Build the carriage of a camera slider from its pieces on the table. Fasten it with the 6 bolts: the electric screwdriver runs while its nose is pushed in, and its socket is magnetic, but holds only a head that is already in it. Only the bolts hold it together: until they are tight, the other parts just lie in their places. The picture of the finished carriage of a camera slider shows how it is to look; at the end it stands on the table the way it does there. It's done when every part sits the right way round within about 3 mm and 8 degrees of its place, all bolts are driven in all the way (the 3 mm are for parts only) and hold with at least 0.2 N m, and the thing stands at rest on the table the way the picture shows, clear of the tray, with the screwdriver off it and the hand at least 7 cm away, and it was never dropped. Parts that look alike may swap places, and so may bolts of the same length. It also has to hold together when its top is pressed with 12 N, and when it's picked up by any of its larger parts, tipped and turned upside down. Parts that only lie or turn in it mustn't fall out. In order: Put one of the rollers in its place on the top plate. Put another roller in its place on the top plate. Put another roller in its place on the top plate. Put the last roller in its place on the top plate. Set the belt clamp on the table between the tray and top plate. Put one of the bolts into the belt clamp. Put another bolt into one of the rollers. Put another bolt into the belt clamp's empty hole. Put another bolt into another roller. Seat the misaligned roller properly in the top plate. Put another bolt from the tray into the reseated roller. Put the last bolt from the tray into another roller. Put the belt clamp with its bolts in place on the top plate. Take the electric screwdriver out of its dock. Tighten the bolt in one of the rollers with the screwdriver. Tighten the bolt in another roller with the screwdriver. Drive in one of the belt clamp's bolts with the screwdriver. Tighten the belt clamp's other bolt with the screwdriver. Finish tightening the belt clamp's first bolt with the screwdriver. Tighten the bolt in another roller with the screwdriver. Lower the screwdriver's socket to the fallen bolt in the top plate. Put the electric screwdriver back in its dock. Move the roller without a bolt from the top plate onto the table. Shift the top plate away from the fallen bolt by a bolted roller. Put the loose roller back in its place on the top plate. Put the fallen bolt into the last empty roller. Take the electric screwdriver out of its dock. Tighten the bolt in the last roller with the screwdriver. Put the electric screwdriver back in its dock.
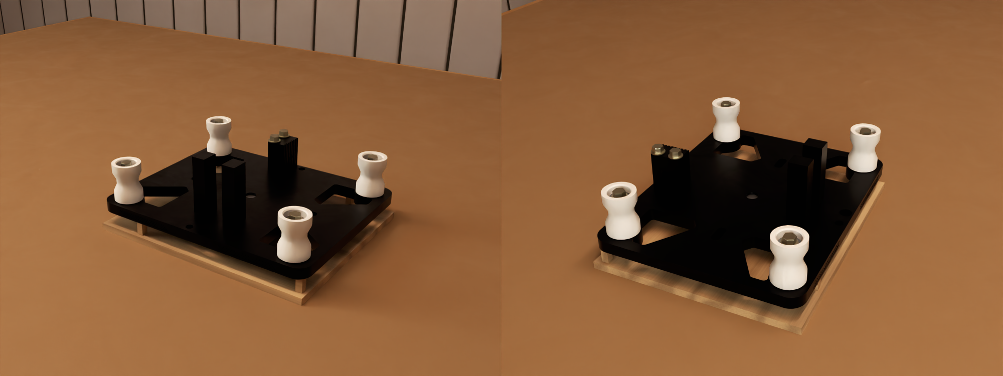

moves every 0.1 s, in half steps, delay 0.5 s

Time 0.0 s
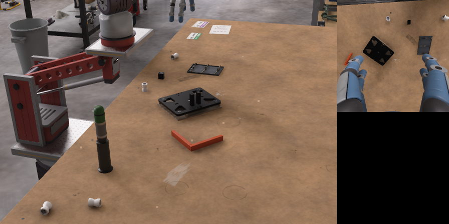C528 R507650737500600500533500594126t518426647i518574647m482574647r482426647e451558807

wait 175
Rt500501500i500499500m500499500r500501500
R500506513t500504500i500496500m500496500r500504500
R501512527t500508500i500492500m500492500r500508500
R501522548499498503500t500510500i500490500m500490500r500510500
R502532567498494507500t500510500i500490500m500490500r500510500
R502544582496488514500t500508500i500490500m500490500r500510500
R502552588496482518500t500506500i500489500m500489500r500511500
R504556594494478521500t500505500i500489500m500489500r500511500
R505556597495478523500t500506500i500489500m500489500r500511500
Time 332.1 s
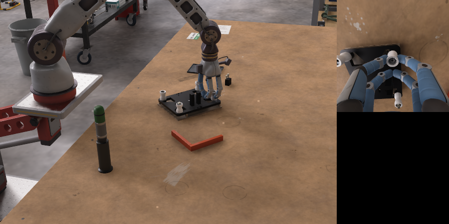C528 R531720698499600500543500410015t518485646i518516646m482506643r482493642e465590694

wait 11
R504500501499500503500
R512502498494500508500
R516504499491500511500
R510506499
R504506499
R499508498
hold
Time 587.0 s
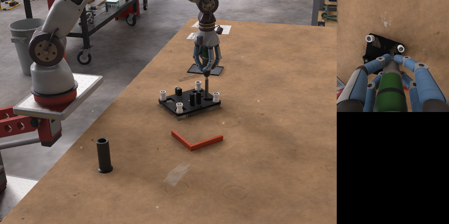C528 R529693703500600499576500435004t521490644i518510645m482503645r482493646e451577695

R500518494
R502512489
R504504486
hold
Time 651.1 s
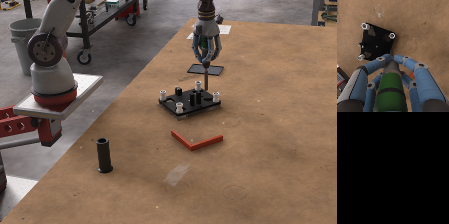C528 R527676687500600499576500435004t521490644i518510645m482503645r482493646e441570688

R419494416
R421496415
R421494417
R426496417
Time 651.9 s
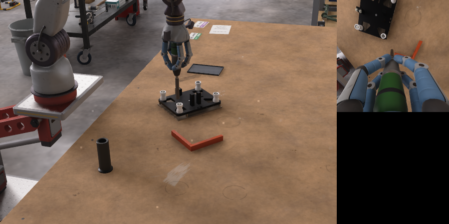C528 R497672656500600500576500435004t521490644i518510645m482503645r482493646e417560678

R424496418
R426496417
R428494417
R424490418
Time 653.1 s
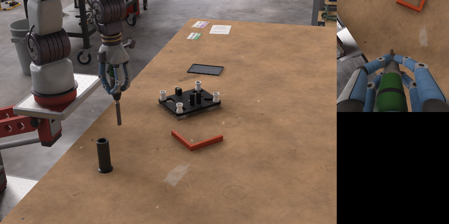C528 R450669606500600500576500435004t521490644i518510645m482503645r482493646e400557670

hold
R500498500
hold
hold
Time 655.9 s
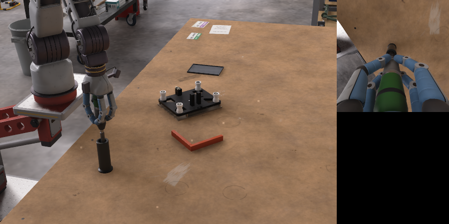C528 R441691596499600500576500435004t521490644i518510645m482503645r482493646e406563654

R501522502
R501522504m500469478
R501524504
hold
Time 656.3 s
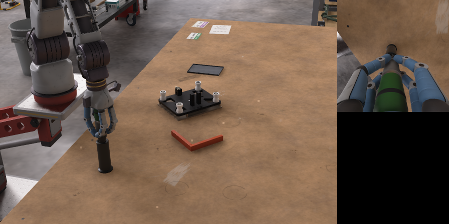C528 R441698596500600499576500435003t521490644i518509645m482503645r482493646e409565649

hold
hold
hold
hold
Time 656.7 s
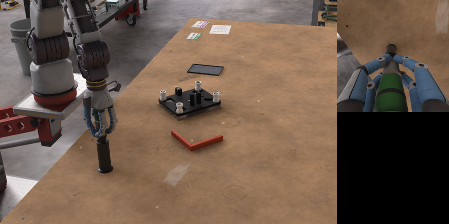C528 R441698596500600498576499435003t521490644i518509645m482503645r482493645e409565650

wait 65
R501518502
R501512502
R501506504
R500500506
R498498507
R498496507
hold
R499496503
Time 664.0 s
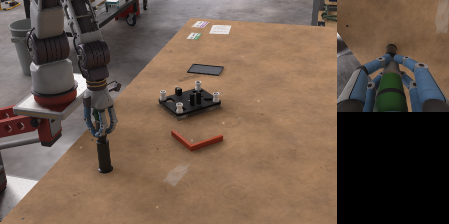C528 R441698596499600499576500435003t521490644i518509645m482503645r482493645e409565650

hold
hold
hold
hold
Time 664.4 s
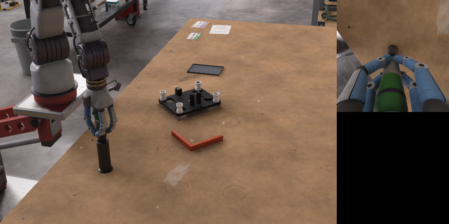C528 R441698597499600499576500435004t521490644i518510645m482503645r482493646e409564651

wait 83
R502500499
R501504497
R501506497
R499506496
R499506498
R499506498
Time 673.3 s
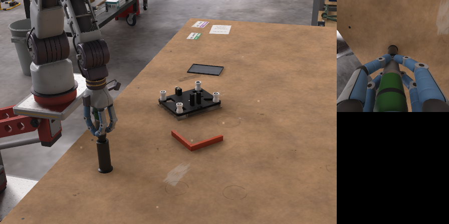C528 R441698597499600499576500435004t521490644i518510645m482503645r482493646e409564651

R500504500
R500504500
hold
hold
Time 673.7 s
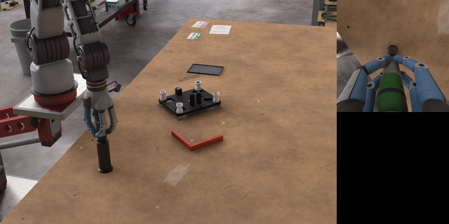C528 R441700597499600499576500435004t521490644i518510645m482503645r482493646e409565649

R500498500
hold
hold
hold
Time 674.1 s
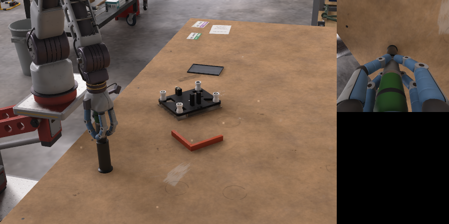C528 R441701596499600499576500435004t522490644i518510645m482503645r482493646e410565649

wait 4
R500500500t498520489i500467479
Rt498512494i500478487m500480487r500522486
Rt498493500i500502498m500507499r500496498
Rt498478502i500523501m500529502r500475501
Rt498476502i500527501m500534501r500470501
Rt498474502i500528502m500533502r500468501
Rt498489500i500513500m500515500r500484500
Rt499497500i500503500m500504500r500496500
Rt499502500r500502500
R500490500t500502500m500498500
R498472501r500502500
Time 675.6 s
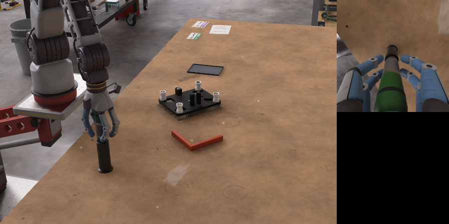C528 R441700596500600499576500435051t520466646i518533646m482533646r482467646e410565649

R499448498t500501500
R501430497
R502418499
R503414501
R503420503
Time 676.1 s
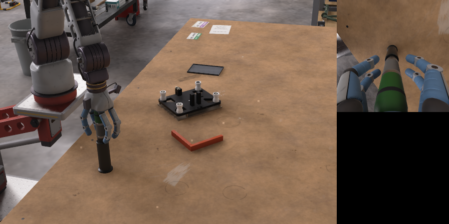C528 R441699597499600499576500435057t518463646i518536646m482537647r482463646e409565650

R504430501
R502442499
R499454498
R497472499
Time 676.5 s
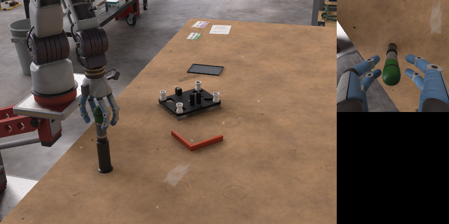C528 R441684596500600499576500435056t518464646i518536646m482536647r482464646e403560660

hold
hold
hold
hold
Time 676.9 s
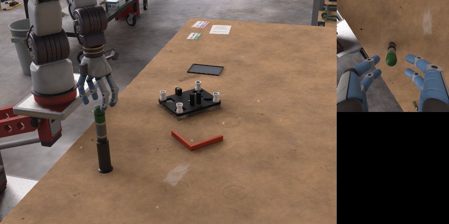C528 R442670596499600499576500435056t518464646i518536646m482536647r482464646e399558666

hold
hold
hold
hold
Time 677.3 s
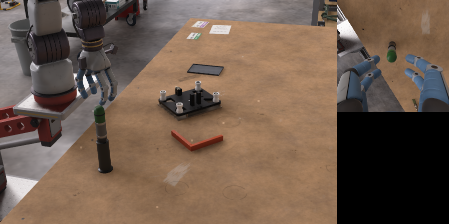C528 R441668596499600499576500435056t518464646i518536646m482536647r482464646e399558666

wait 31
R503500501t500499500i500501500m500501500r500499500
R511504509t500495500i500505500m500505500r500495500
R523510518t500492500i500508500m500508500r500492500
R541516535498500501500t500489500i500511500m500511500r500489500
R556520548496498501500t500489500i500512500m500512500r500488500
R567522562492496501500t500488500i500512500m500512500r500488500
R571524567490492501500t500489500i500512500m500512500r500488500
R576526569487490500500t500488500i500512500m500512500r500488500
R576528567487490500500t500488500i500512500m500512500r500488500
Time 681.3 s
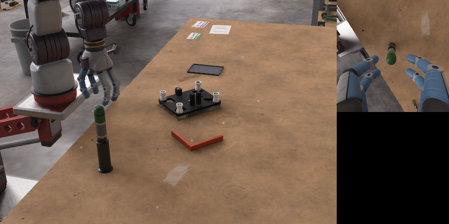C528 R445669599499600499576500435067t518458646i518541646m482541647r482459646e400558667

R576526569487490500500t500490500i500512500m500511500r500488500
R576524574487490500500t500490500i500511500m500511500r500489500
R578524575487490500500t500494501i500509500m500509500r500491500
R578526575487490500500t500496501
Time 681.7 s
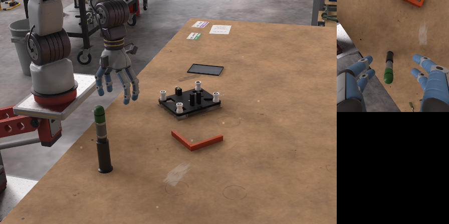C528 R459674611498600493579497438095t518444647i518556647m482556647r482444647e405558671

R579526572487490500500t500497500
R578524575485490501500
R580524574485490501500
R581526572487490500500
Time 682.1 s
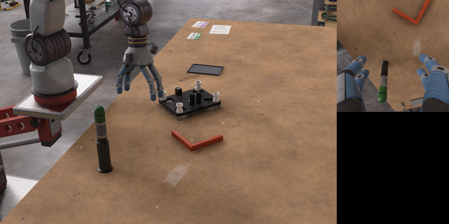C528 R474679626498599483583492445124t518430647i518571647m482570647r482430647e412559674

R578528569487490500500
R574526570487490500500
R576524574487490500500
R580524574487490500500
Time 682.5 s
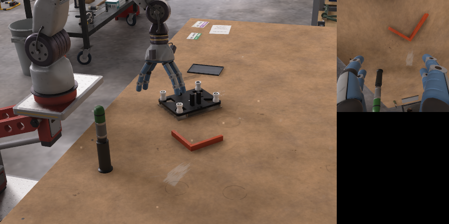C528 R491684641499596473587487452126t518426647i518574647m482574647r482426647e425563679

R580528574486490503500
R578530575486490503500
R579532572485488501500
R579532571487488500500
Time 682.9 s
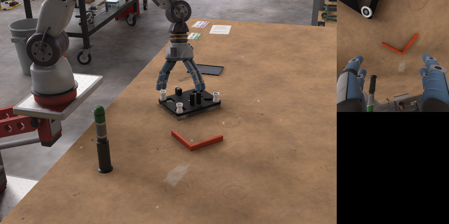C528 R507690656500593464590484459126t518426647i518574647m482574647r482426647e438569685

R577534571487490500500
R576532574487490500500
R568536570489492499500
R560540560492494501500
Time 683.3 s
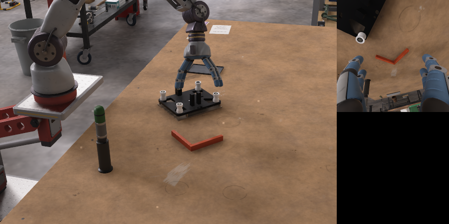C528 R524695671502589455593482467126t518426647i518574647m482574647r482426647e453579695

R543550540496496499500
R527556525
R511552509
R503544503
